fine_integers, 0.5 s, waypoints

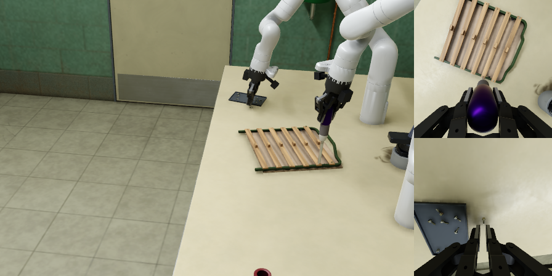R 559 -362 39, 17 -4 -98, 22 98 0, 10. L 308 89 207, 13 -16 -98, -80 -60 0, 36. Camera 543 1535 884, 9 -87 -48, -99 -12 3
55932,-36204,3949,3278,29473,-280,1000,30806,8863,20666,27212,-13597,2810,3617

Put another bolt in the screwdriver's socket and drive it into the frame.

55948,-36168,2687,3536,29455,-401,1000,30732,8790,20666,27212,-13610,2829,0
